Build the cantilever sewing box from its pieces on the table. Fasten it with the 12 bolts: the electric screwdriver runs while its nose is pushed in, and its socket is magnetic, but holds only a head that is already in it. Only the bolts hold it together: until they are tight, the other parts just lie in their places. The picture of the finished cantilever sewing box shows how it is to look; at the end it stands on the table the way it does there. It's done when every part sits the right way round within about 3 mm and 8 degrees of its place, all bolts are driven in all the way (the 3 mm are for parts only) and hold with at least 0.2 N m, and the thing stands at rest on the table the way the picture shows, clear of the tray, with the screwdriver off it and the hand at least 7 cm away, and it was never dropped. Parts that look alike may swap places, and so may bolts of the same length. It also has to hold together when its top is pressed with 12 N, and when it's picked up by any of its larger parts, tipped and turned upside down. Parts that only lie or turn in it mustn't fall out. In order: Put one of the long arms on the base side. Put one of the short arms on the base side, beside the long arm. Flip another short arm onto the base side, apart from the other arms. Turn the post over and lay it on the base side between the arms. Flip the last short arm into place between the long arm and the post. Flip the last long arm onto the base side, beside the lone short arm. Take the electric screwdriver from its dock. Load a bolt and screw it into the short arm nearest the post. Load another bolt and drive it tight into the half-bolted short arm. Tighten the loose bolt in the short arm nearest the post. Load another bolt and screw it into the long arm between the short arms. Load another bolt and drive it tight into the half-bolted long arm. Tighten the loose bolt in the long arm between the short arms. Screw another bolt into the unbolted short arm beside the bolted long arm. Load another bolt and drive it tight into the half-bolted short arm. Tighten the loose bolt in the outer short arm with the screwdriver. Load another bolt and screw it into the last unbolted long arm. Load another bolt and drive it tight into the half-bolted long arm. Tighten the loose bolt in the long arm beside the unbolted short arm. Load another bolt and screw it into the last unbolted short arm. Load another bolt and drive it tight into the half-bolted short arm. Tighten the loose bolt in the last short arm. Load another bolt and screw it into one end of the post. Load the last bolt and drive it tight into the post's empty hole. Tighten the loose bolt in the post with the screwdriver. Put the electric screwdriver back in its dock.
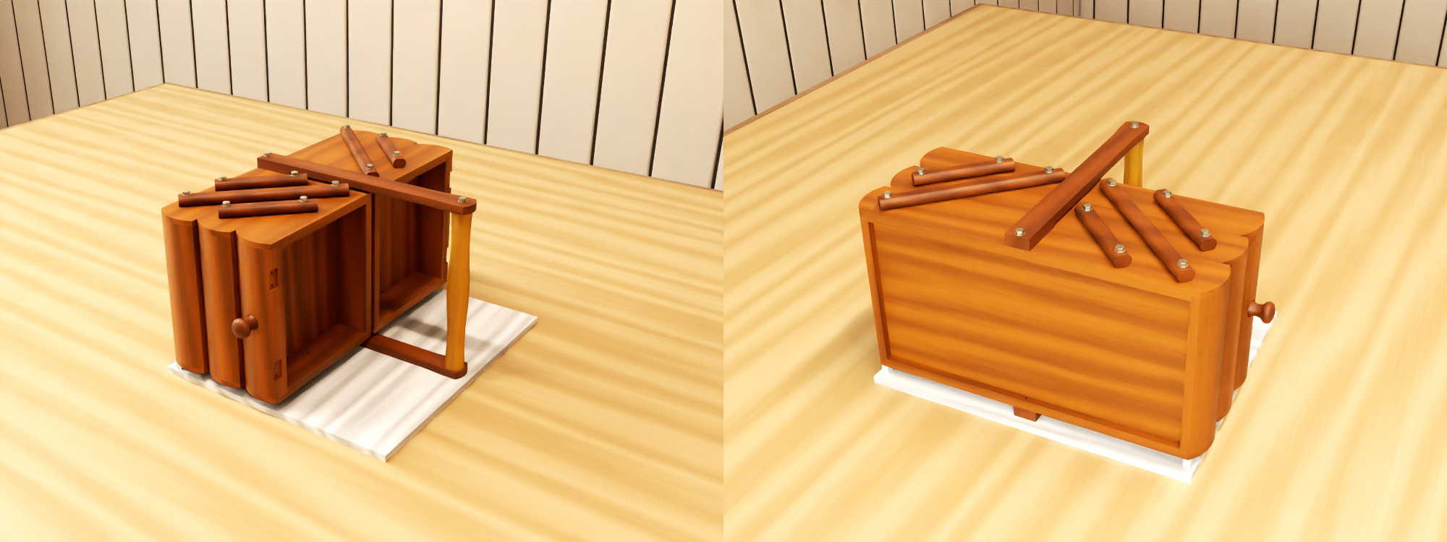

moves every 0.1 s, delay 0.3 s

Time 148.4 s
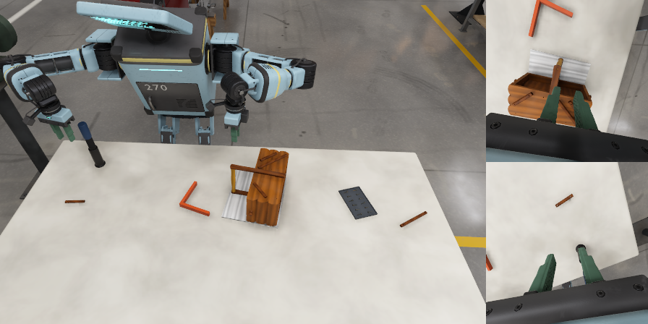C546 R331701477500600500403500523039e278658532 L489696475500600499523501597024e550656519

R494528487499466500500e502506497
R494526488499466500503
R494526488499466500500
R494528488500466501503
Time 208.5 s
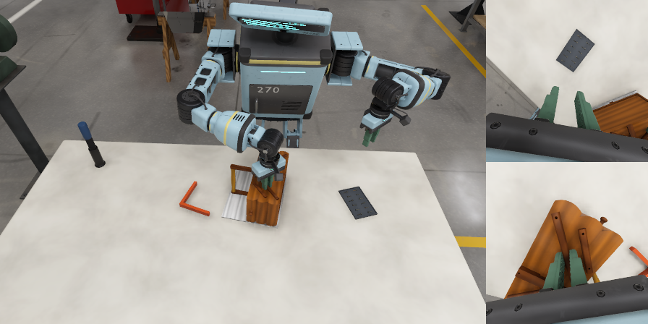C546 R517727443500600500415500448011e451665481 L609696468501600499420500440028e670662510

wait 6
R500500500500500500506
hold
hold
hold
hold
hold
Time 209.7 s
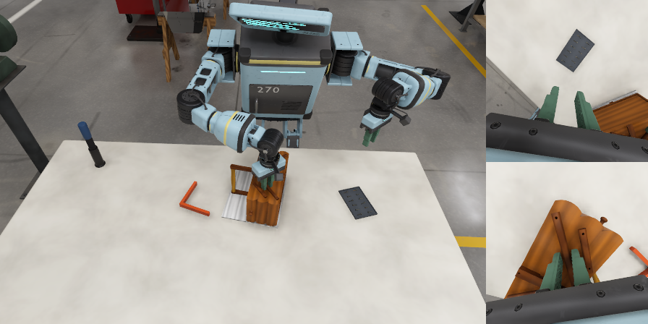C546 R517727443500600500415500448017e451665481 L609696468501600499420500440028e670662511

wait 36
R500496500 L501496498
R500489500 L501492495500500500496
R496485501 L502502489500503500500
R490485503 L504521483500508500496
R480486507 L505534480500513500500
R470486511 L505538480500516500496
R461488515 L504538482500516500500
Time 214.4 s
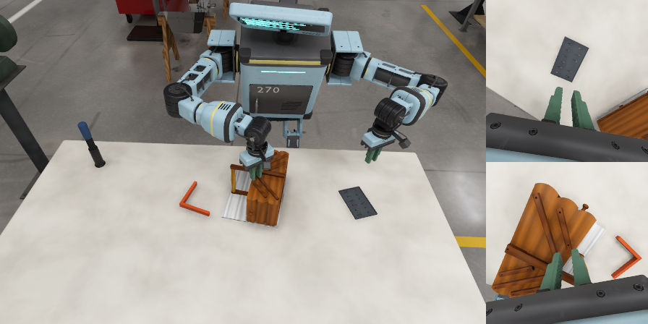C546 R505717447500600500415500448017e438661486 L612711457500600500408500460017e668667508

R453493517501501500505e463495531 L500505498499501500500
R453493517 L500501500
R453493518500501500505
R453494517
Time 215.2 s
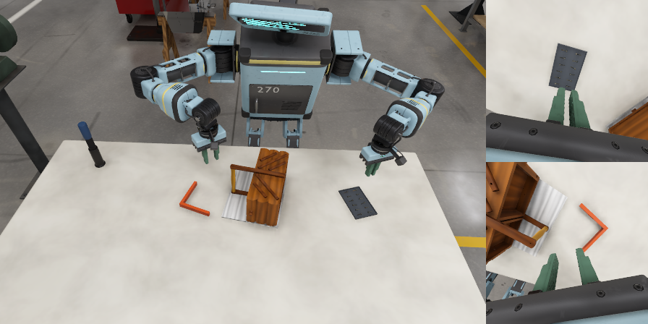C546 R464711462501600499414500449031e405659513 L613721453500600500404500471009e667671507

R452495517500501500506
R452495518
R452494518500501500506
R453495516
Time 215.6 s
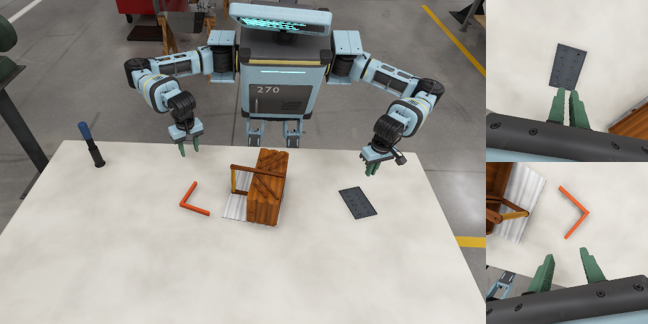C546 R444708470500600500413500450043e396660530 L613721453500600500404500471009e667671508

R454496516501501501505
R454496516
R453496516500501500505
R452496517
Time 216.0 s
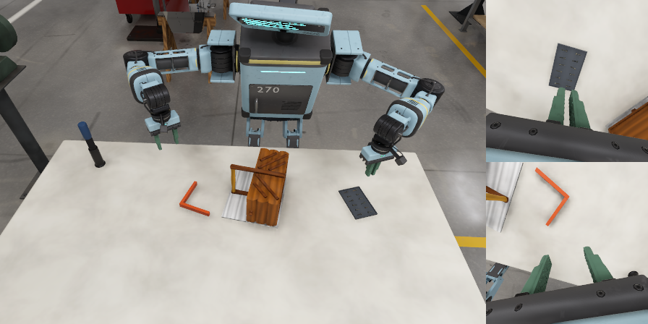C546 R423706477501600499413500451055e391661548 L613721453500600500404500471009e667671508

R453495517500501501503
R453495517
R453496517
R453496517500501500500e501504514
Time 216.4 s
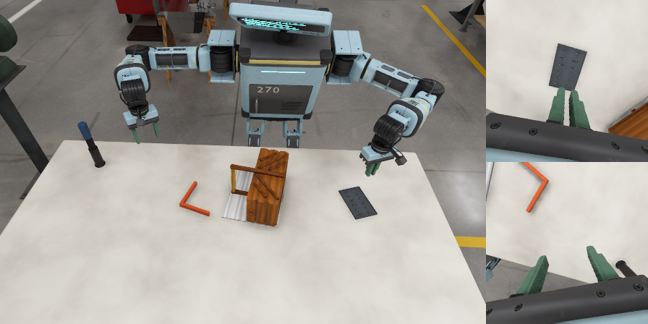C546 R402704484501600500412501452065e390661560 L613721453500600500404500471009e667671507

R453496517 Le500496500
R453497517e501503507
R452496517500501501505 Le500496500
R453499518e500504500
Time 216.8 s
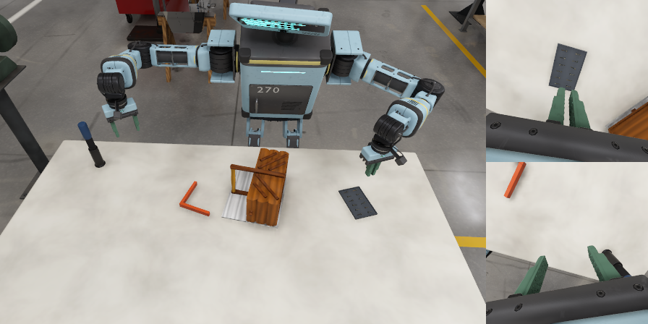C546 R382702492500600500412500453068e390661568 L613721453500600499404500471009e667672507

R453495517499501501497
R454500517
R453497516
R455499514
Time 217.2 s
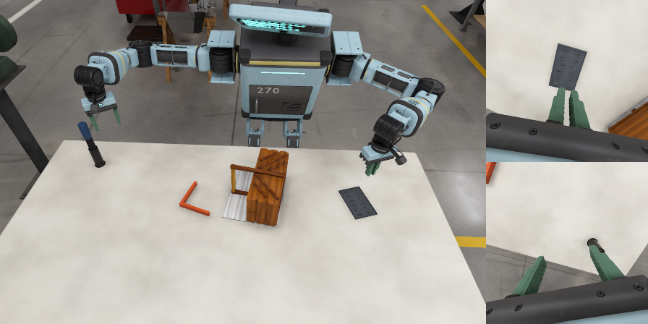C546 R361700500500600500411500454073e390661570 L613720452500600499404500471009e667671507

R458500513
R466502511e500495481
R476505508
R486505504
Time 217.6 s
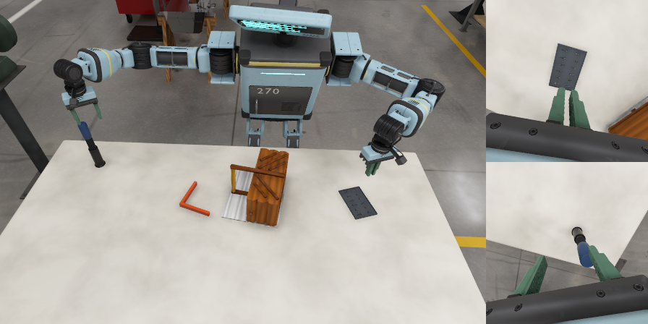C546 R341700507501600499411500454069e390662565 L613721453500600499404500471009e667671507

hold
hold
hold
R500500500
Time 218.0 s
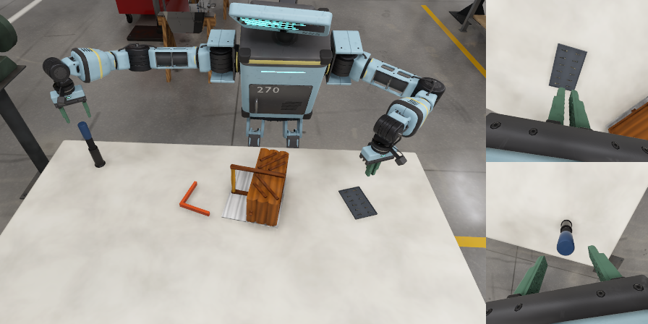C546 R330702511500600499411500454069e390660558 L613721453500600500404500471009e667670507

hold
hold
hold
hold
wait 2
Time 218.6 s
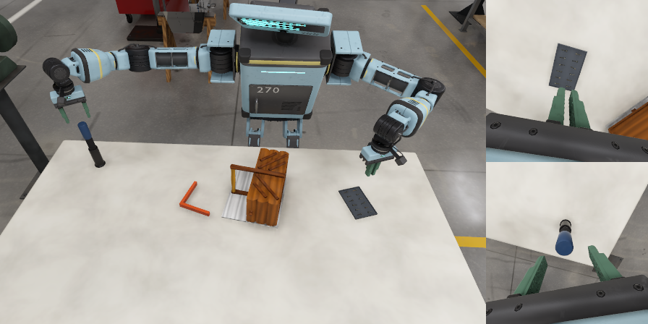C546 R330701511500600499411499454069e390660558 L613721453500600500404500471009e667670507

hold
R500502500
R502511499
R503520499
R503528500
R502532500500500499496
R501535500
R500534499500500500496
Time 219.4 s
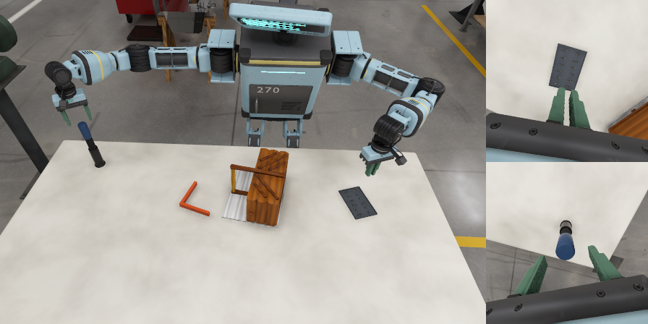C546 R331706511499600500411499454069e390661560 L613721453500600500404500471009e667670507

R500529499500500500496
R500522500
R500512500499500500496
hold
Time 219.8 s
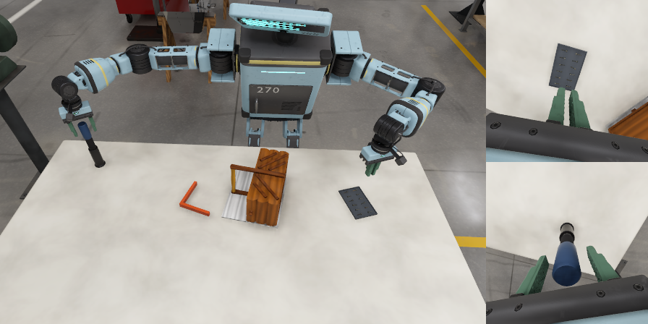C546 R331721510500600500411500454065e390663561 L613721453500600500404500471009e667670507

R500500501500500501496
hold
R500500500500500500496
hold
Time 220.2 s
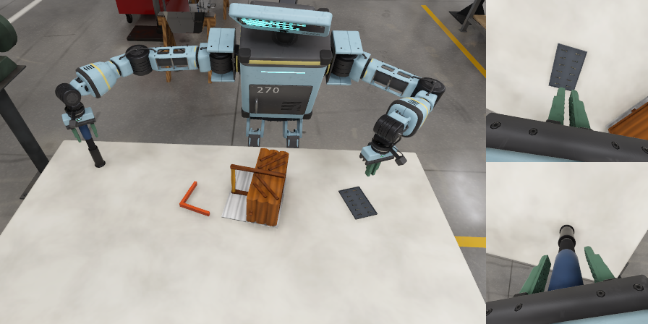C546 R331727510500600499411500454057e390663560 L613721453500600500404500471009e667670507

hold
hold
hold
hold
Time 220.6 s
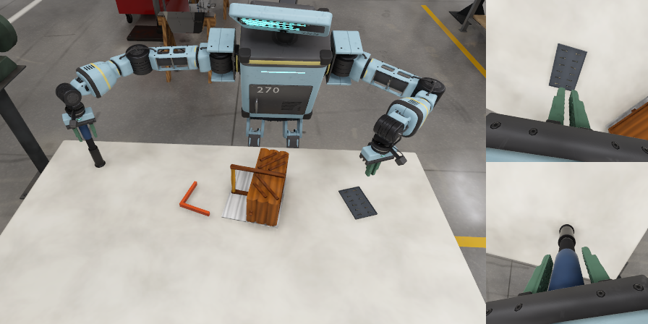C546 R331727510500600499411500454049e390663561 L613721453500600500404500471009e667670507

R500501500500500500503
R500502500
R500503500500500500495
hold
R500502500
R500503500
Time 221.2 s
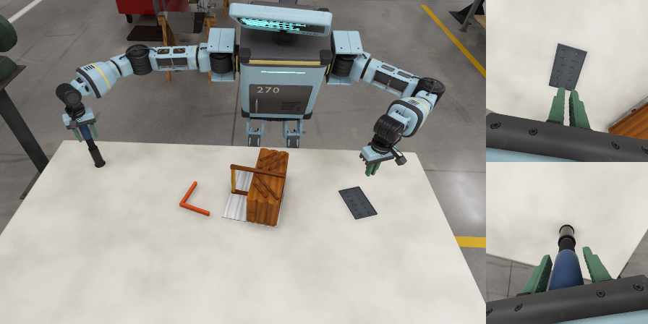C546 R331727510500600499411500454051e390663561 L613721453500600500404500471009e667670507

R500500500
hold
hold
hold
hold
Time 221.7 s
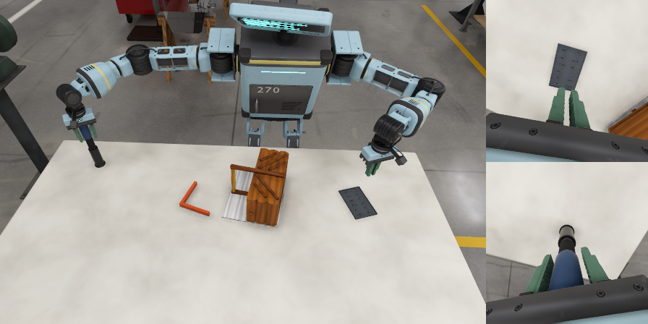C546 R331728510500600499411500454047e390663560 L613721453500600500404500471009e667670507

hold
hold
R500500500500500500460
R500500500500500500460
R500500500500500500460
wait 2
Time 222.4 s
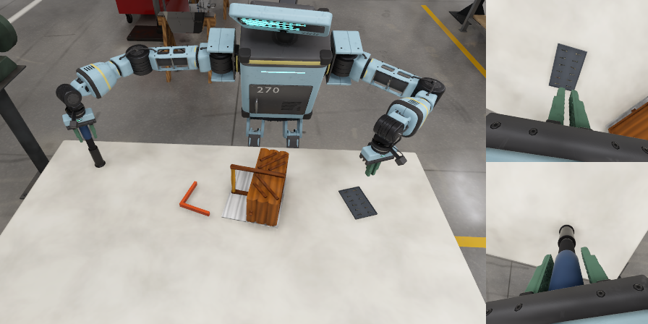C546 R331728510500600499411500454040e390663560 L613721453500600500404500471009e667670507

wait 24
L500501500500499500500
R500497500 L499508499500493500500
R500492500 L499516498500485500500
R500482500 L499522498500476500500
R500473500 L499523499500470500500
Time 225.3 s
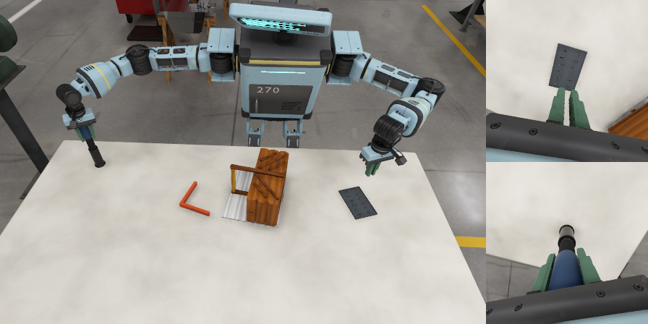C546 R331728510500600499411500454034e390663560 L613722453500600499405500469009e667671507

R500465500 L498522499500468500500
R500460500 L499520498500468500500
R500457500 L499519498500468500500
R501456500 L499519498500468500500e498505498
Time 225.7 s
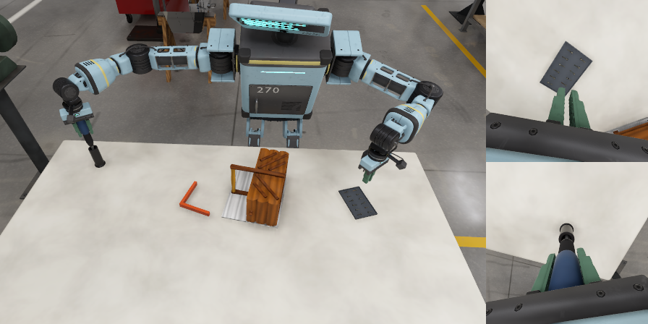C546 R331719510500600499411500454034e390662561 L612731452501600500423500436009e666674507

R505464498 L498520498499468500500
R511476497 L499520498499468500500
R523482493 L499522499500468500500
R535483491 L499524499500469500500
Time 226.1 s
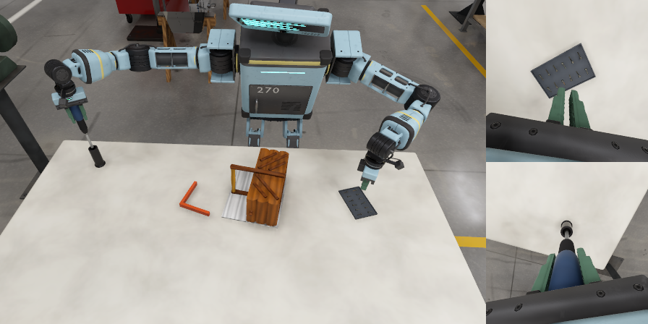C546 R331701510500600499411500454034e390661560 L611739451501600500461501408009e665678506

R544484489 L499524498500476500500
R549486488 L500521499500484500500
R551489486 L500513499
R551490485 L499505500499498500500
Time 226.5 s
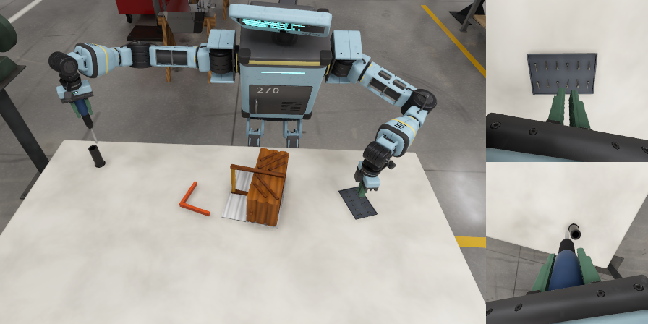C546 R343693507499600500411499454034e390660564 L611749450501600500507500400009e664682506

R551491485
R551492486
R551492486
R551492485
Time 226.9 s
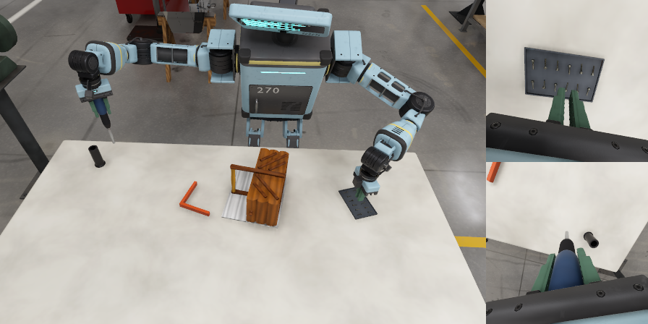C546 R364689501499600499411499454034e390659570 L611754450501600500517500401009e663685505

R552493485
R552493485
R551493485
R551493485
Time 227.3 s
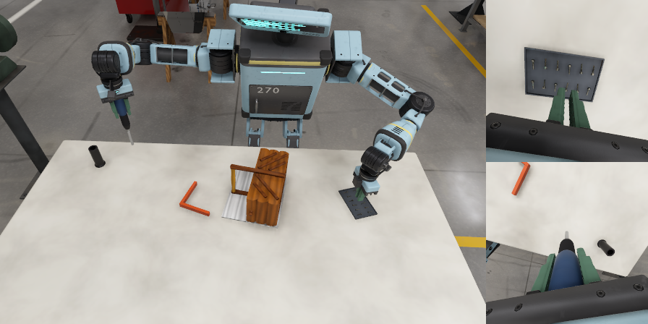C546 R386685495499600499411499454034e390659568 L611754450501600500517500401009e663685505

R552494485e501499471
R552494485
R551494485e505496465
R550494485 L501502501501500500500
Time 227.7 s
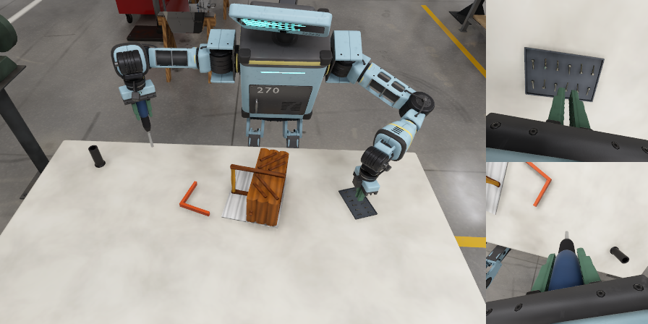C546 R408683489499600499411499454034e390660559 L611754450501600500517500401009e663685505

R550492486500500499500e509495461 L501499500
R550494486
R547492487e513488463
R544492488e514480469
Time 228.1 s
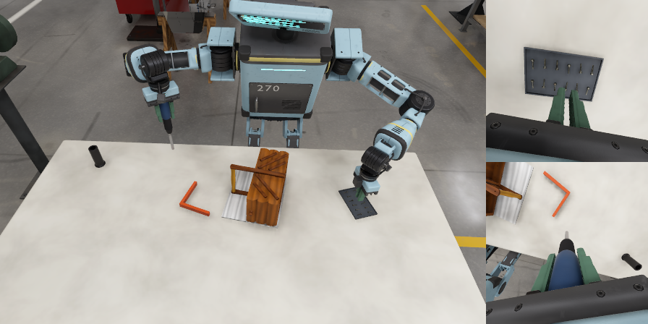C546 R430680483500600500411500454034e392658544 L611754450501600500517500401009e662683506

R535494490
R526495492e510487483
R514499496
hold
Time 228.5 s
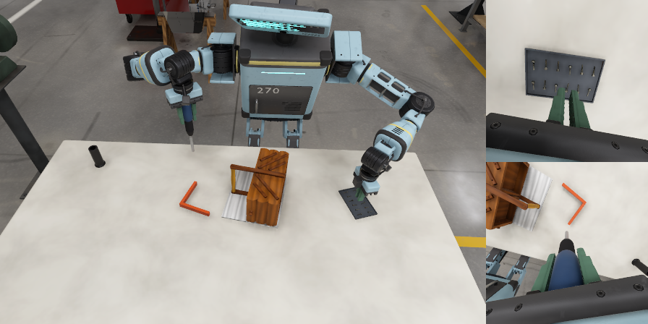C546 R449678477500600500411500454034e397654528 L611754450501600500517500401009e663685505

hold
hold
hold
hold
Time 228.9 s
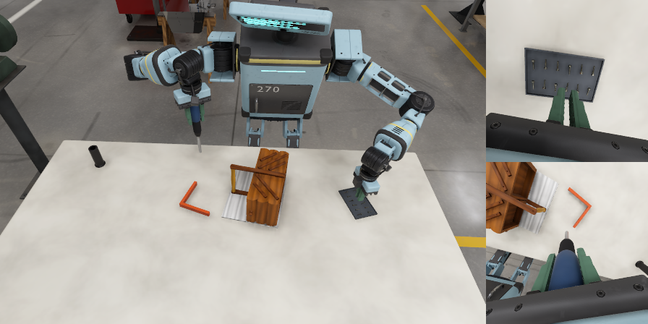C546 R454677476500600500411500455034e400650523 L611754450501600500517500401009e662684505

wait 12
L500502500
L500508499500501500500
L500514499500502500500
L500515499500502500500
L500513499500502500500
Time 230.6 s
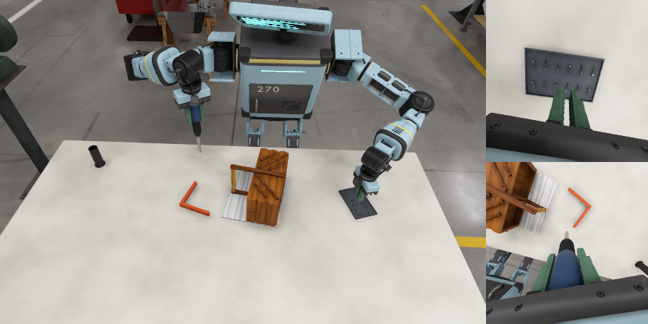C546 R454677476500600500411500454034e400650523 L611754450501600500517500401009e662684506

L500511499500502500500
L500510500
L500509501
L500507501
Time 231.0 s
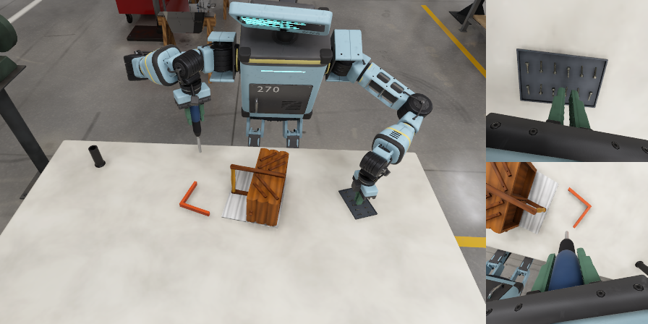C546 R454677476500600500411500454034e400650523 L611760449501600500514500401009e661687505

L500504500
hold
hold
hold
